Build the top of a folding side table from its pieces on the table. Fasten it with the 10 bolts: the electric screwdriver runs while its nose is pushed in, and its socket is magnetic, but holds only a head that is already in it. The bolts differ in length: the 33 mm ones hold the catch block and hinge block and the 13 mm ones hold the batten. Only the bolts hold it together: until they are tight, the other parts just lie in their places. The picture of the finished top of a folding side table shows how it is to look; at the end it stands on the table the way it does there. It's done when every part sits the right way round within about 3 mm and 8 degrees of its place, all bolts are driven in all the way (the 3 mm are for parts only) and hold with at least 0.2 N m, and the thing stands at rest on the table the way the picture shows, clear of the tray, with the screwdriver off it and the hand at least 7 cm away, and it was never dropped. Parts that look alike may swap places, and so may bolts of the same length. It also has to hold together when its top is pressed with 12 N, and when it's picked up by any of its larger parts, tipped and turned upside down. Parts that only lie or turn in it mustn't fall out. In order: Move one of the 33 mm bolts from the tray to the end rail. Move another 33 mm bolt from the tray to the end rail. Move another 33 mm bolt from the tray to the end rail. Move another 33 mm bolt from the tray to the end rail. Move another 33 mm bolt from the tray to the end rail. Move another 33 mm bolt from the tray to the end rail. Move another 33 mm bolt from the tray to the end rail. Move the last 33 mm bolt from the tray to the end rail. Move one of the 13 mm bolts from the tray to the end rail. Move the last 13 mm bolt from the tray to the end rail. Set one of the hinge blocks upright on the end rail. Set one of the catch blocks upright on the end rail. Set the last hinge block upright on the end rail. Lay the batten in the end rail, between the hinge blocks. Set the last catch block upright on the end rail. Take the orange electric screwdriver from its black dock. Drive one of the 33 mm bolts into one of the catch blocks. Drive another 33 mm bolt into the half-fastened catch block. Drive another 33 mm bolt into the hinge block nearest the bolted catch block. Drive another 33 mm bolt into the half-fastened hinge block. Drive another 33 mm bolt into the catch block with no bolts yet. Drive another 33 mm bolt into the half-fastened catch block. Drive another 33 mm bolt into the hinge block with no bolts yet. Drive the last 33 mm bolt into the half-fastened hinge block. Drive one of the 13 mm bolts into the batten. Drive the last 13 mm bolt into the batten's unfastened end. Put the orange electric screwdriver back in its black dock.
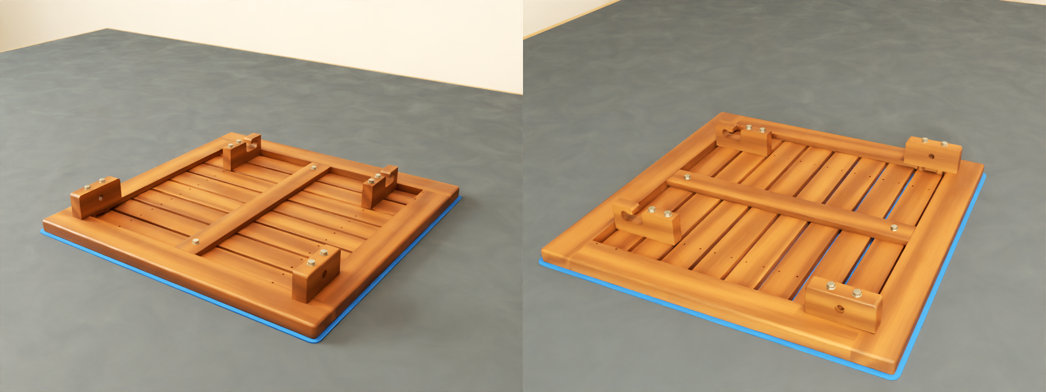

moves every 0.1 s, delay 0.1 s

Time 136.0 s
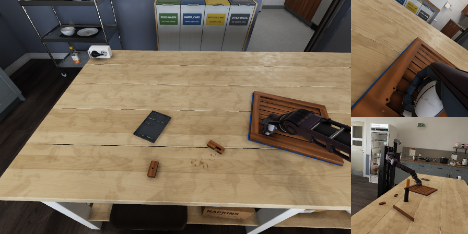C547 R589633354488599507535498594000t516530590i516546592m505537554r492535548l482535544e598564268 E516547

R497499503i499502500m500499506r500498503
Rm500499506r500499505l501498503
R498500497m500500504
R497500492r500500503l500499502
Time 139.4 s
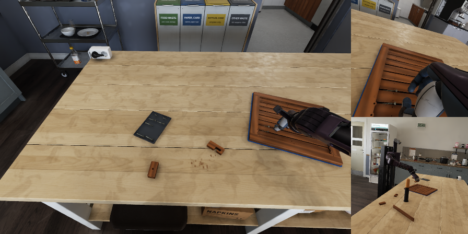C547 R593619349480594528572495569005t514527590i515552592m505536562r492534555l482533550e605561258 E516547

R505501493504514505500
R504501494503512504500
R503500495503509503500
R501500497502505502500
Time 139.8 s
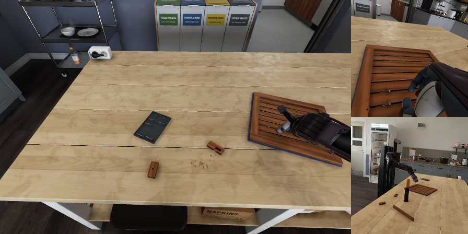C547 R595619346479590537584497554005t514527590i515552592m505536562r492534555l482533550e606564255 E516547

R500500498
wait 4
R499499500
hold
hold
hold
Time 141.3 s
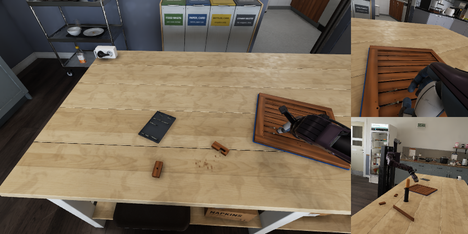C547 R595620346479590539586498551005t514527590i515552592m505536562r492534555l482533550e607564253 E516547

B485534557
B482539565
B480543572
B480544574
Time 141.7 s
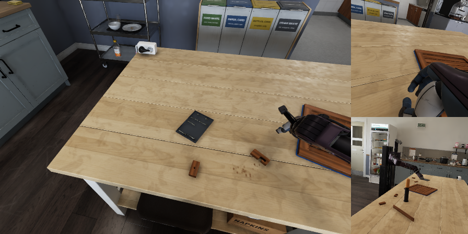C547 R596620346479590539586498551005t514527590i515552592m505536562r492534555l482533550e606564254 E516547

B481543572
B482540568
B484536561
B486530550
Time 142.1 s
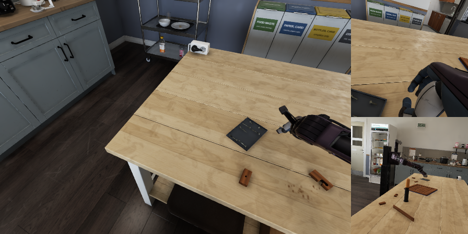C547 R596620346479590539586498551005t514527590i515552592m505536562r492534555l482533550e610564252 E516547

B490522537
B494513523
hold
hold
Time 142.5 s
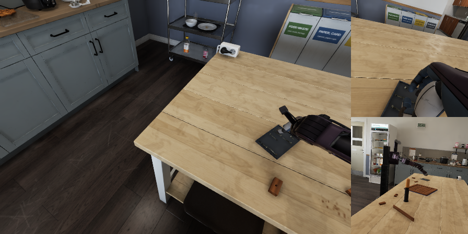C547 R596619346480590539586498551005t514527590i515552592m505536562r492534555l482533550e608564254 E516547

hold
hold
hold
hold
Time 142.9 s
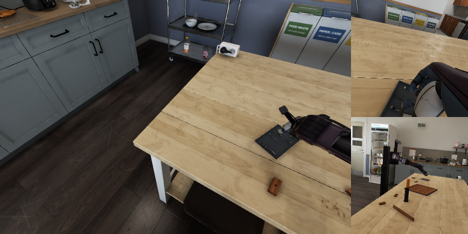C547 R596620346479590539586498551005t514527590i515552592m505536562r492534555l482533550e607564255 E516547

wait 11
R499500500
R498508501
R497518502
R497524503500499500500
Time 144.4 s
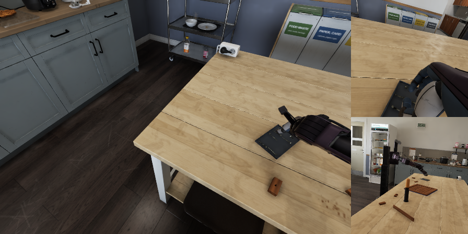C547 R596621346479590539586498551005t514527590i515552592m505536562r492534555l482533550e606565255 E516547

R497524503
R497520502
R498515501
R499510501
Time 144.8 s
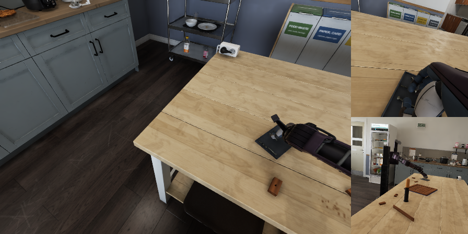C547 R595631347479590538585498552005t514527590i515552592m505536562r492534555l482533550e604570257 E516547

R499506500
R500504499
R500503499
R499502500
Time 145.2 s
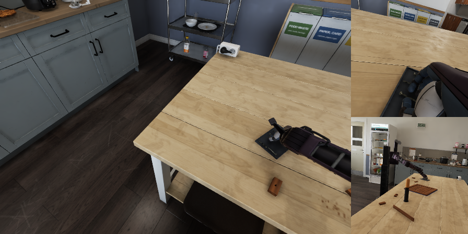C547 R595635348479590539585498552005t514527590i515552592m505536562r492534555l482533550e603572258 E516547

R498501500
R499501499
R499501499
hold
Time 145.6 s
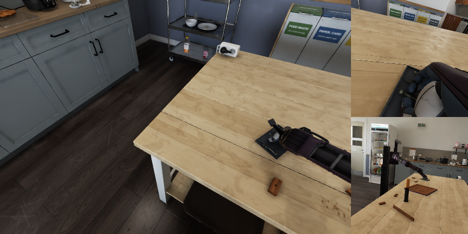C547 R595635348479590539585498552004t515527590i515552592m505536562r492534555l482533550e603573258 E516547

Rt500504501i501495500
hold
Rt500504500i501495500
Rt499503500i500495500
Rt499503500i500495499
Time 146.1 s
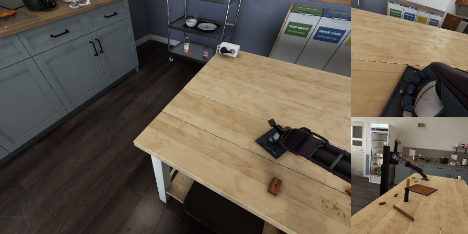C547 R595635348479590539585498552000t515530590i516547592m505536562r492534555l482533550e603573258 E516547

Rt499503500
R500498499t499499500i500499500
R499501500t500501499i501497499r500500499l500500499
Rt501503498i501496498m500500497r500500497l500500498
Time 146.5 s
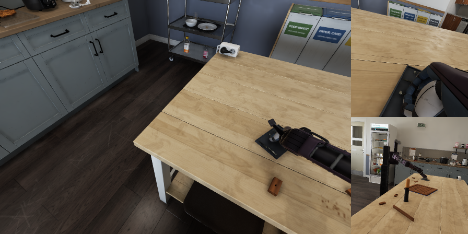C547 R595635348479590539585498552000t515532590i516543592m505536562r492534555l482533550e603573258 E516547

Rl501500498
Ri500496498r500500498l501500498
Rm500500497r500500498l501500498
R499500500r500500498l500500498
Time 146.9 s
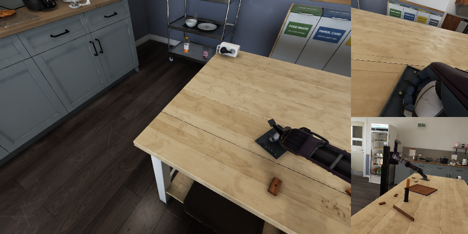C547 R595636348479590539585498552000t515532590i516543592m505536559r492534553l483533548e603573258 E516547

R499498500m500500497r500500498l500500498
R499496499r500500498
R499493499t500504498m500501498r500501498l500501499e502493500
R499490500l500501499
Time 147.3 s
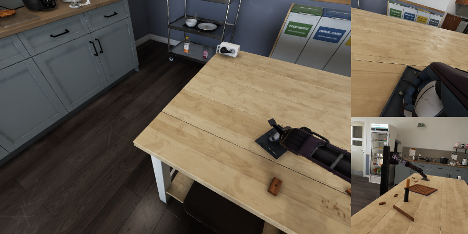C547 R595635348479590539585498552000t515532590i516542592m505537556r492534550l482533545e603573258 E516547

R499484500
R500478499r500501499l500501499
R503469498499499499500
R509465495499498499500
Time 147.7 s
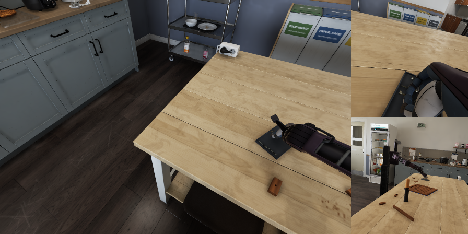C547 R595629347479590539585498552000t515532590i516542592m505538555r492535549l482534544e604569257 E516547

R521469488498495498500
R532478482496493496500
R539485478495492495500e513483475
R541490477495492495500
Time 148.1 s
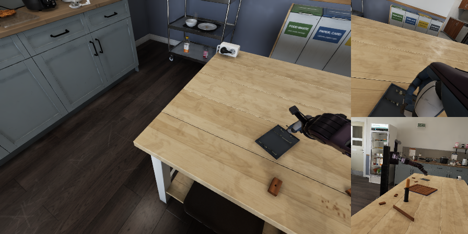C547 R604617343480592534582497557000t515532590i516542592m505538555r492535548l482535544e609562250 E516547

R543493476495492496500
R543495476495491496500
R542499477495491495500
R542502478495492495500e503495487
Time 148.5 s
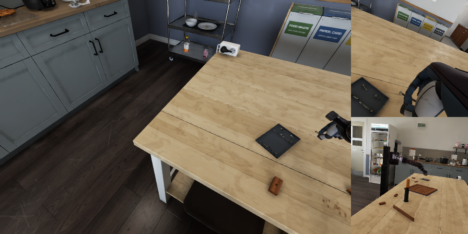C547 R622613333482595525574497567000t515532590i516542592m505538555r492535548l482535544e613556240 E516547

R542505477495492495500
R540506478495492495500
R536507480495492495500
R530506484496493495500
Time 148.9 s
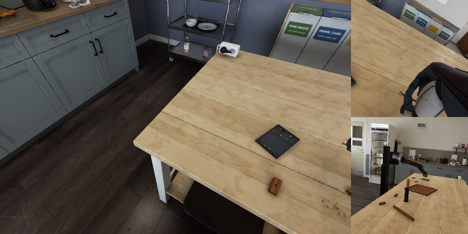C547 R641616323486598515565497576000t515532590i516542592m505538555r492535548l482535544e614556235 E516547

R522504487497495496500
R515503490498497498500
R507501494
R501499499500499499500i501496497
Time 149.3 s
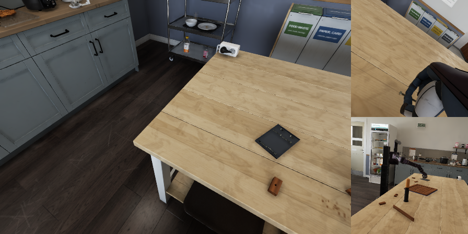C547 R651618317490599510559498581000t515532590i516542592m505538555r492535548l482535544e614558235 E516547

R499499500
hold
hold
hold
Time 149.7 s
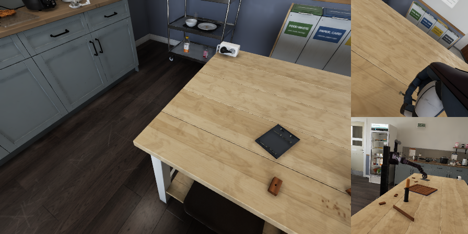C547 R652618316490599510558498581000t515532590i516542592m505538555r492535548l482535544e614558235 E516547

hold
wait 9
B500496498
B498488493
B496478486
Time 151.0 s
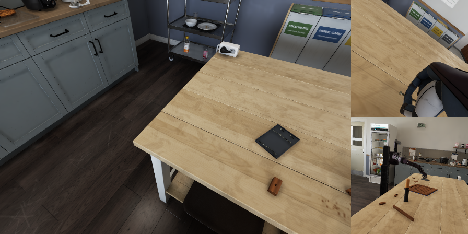C547 R652618316490599510558498581000t515532590i516542592m505538555r492535548l482535544e614558235 E516547

B495468479
B494459474
B492452470
B491447467
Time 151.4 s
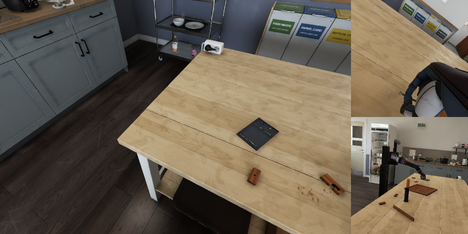C547 R652618316490599510558498581000t515532590i516542592m505538555r492535548l482535544e614558235 E516547

B491445466
B491445466
B491448467
B492452469
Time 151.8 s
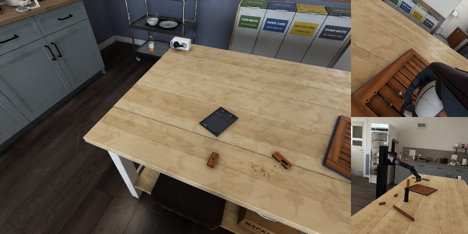C547 R652618316490599510558498581000t515532590i516542592m505538555r492535548l482535544e613558235 E516547

B493457473
B494465478
B496475484
B498485491
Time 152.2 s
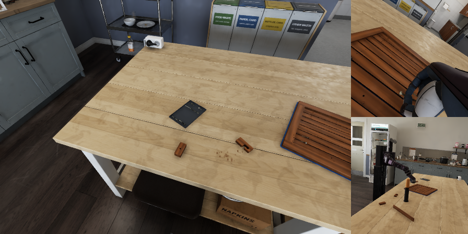C547 R651618317490599510558498581000t515532590i516542592m505538555r492535548l482535544e613558235 E516547

hold
hold
hold
hold
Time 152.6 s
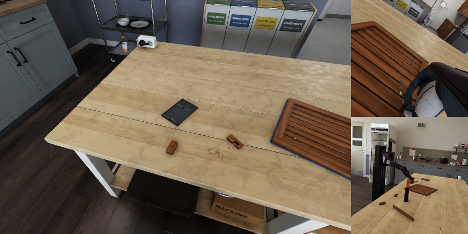C547 R652618316490599510558498581000t515532590i516542592m505538555r492535548l482535544e614558235 E516547

hold
hold
hold
hold
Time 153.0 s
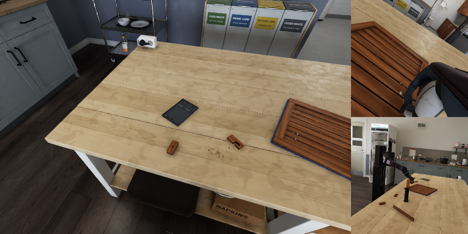C547 R652618316490599510558498581000t515532590i516542592m505538555r492535548l482535544e614558235 E516547

hold
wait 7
R499506500
R500515500
R501521500
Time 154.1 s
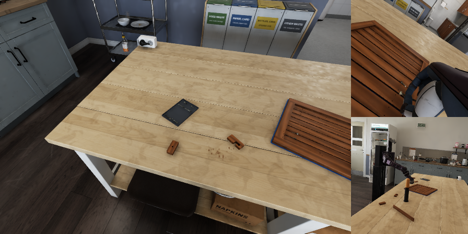C547 R652620316490599510558498581000t515532590i516542592m505538555r492535548l482535544e614558236 E516547

R500524500
R500521499
R500515499500501500500
R499510500
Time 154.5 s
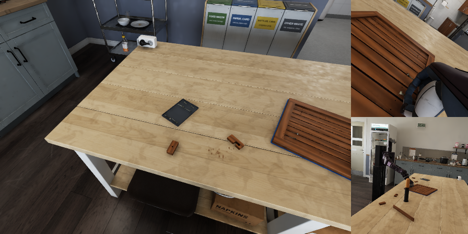C547 R653630316490599510559498581000t515532590i516542592m505538555r492535548l482535544e612564239 E516547

R498507500
R499504500
R499503500
R498502500
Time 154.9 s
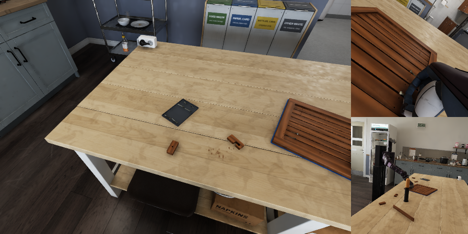C547 R653633316490599510559498581000t515532590i516542592m505538555r492535548l482535544e612565240 E516547

R498502499
Rt500502499i500498499
Rt500499500i500501500
R501500499t500497500i500503500
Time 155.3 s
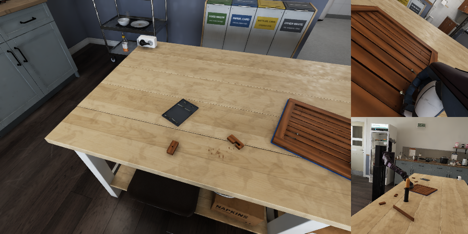C547 R653634316490599510559498581000t515532590i516542592m505538555r492535548l482535544e612566240 E516547

R503500498t500497500
R504499498t500499500i499505500m500499502r500500502l500500501
R504499499t500501500m500499504r500499504l500499503
Rm500500505r500499503
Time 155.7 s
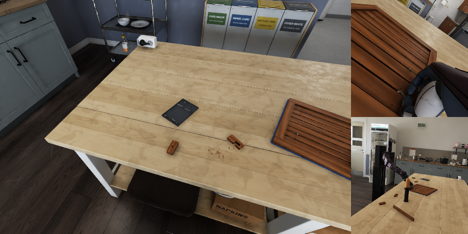C547 R654634316490599510559498581000t515529590i516547591m505537556r492535549l482535544e611566241 E516547

Rm500500502
R497498497m500500502r500500502l500500501
R495498493m500500502l500500501
R495499493l500500501
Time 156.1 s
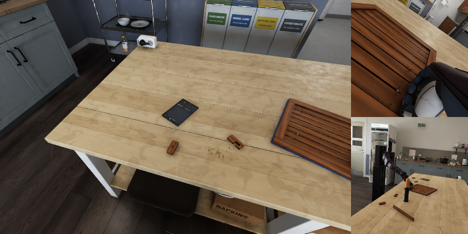C547 R654634315490599510559498581000t515531590i515549592m506536560r492534553l482534547e611566240 E516547

R496499497m500500502r500499503l500499503
Rt500499501
hold
hold
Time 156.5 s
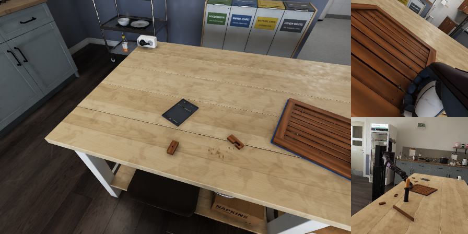C547 R654634314490599510559498581000t515531590i515549592m506536562r492533556l482533550e612565238 E516547

Rt500498501
hold
hold
hold
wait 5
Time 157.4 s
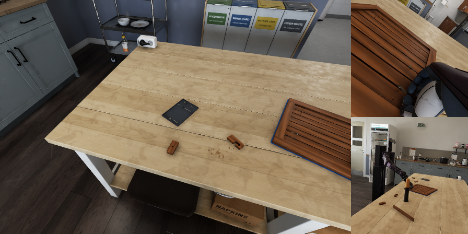C547 R654634314490599510559498581000t515530591i515549592m506536562r492533556l482533550e612565238 E516547

Rt500496500i500503500
R499498500t500495500
R500495501
R500490501
R499484501t500501500
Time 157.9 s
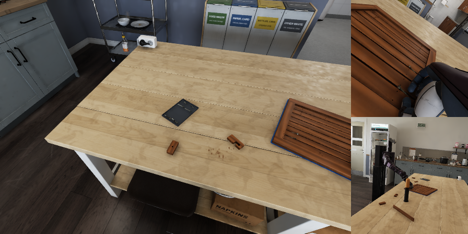C547 R654633314490599509559498581005t515526591i515551592m506536562r492533556l482533550e612565238 E516547

R498476501t500501500
R495470501
R484471507502503502500
R470475514504506504500e503485494
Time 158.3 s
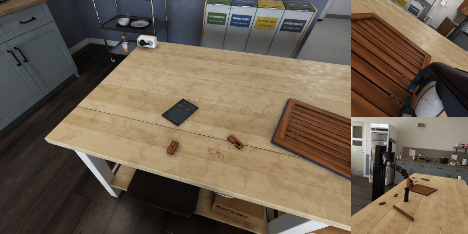C547 R653624315490599510559498581005t515527591i515551592m506536562r492533556l482533550e613561236 E516547

R462482520505508505500
R459489522506509506500
R458495523506510506500
R458498523506509506500
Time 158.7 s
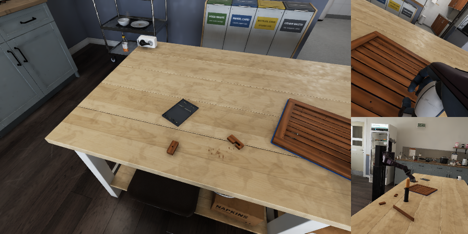C547 R639616323485597518567497574005t515527591i515551592m506536562r492533556l482533550e614557234 E516547

R457502523506509506500
R457505522506510506500
R461506520506509506500
R466506518506507505500e495506516
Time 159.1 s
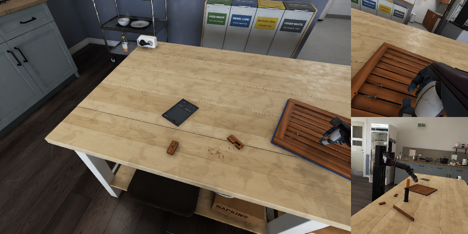C547 R621617333481594529577497563005t515527591i515551592m506536562r492533556l482533550e613559240 E516547

R473505514504506504500
R479503511503504503500
R487502505502502502500
hold
